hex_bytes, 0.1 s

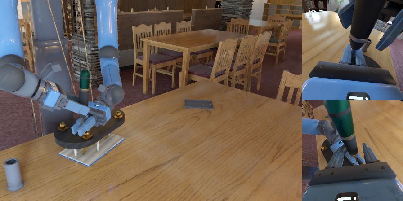R -210 357 799, 75 53 40, 47 2 -88, 60. L -221 433 780, -42 23 -88, -91 -7 41, 14. Base. Camera 573, 1 38 92, 100 -3 0

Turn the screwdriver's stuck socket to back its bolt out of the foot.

8008008008008008005DE800800800800800800FFF800800800
